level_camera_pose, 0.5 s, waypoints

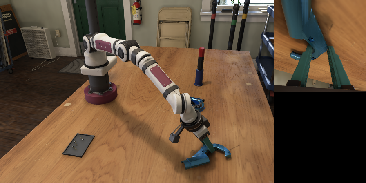R 226 565 585, 47 87 18, -35 0 93, 31. Camera 581, -2 49 87, 100 5 0
R557641396547587518465500593031

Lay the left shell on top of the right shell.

R556639396547587517465500594000
